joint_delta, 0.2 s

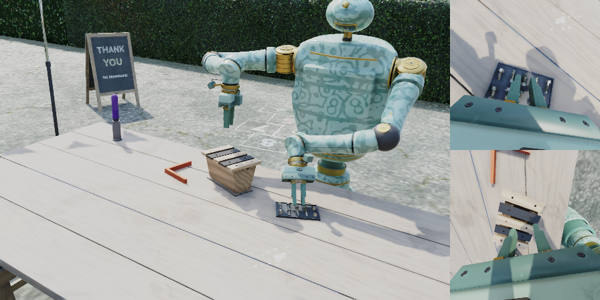R joints 84 66 -74 119 127 -118 -8, 418 -309 236, 0 0 -100, -98 -18 0, 34. L joints 66 4 -98 84 64 -119 -22, 498 27 43, 56 33 -76, 50 -86 0, 18. Torso joints 324. Base. Camera 1633 385 692, -80 -46 -38, -52 86 4

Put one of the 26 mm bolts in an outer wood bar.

R500500499499500500503500 L498499496493491513494500
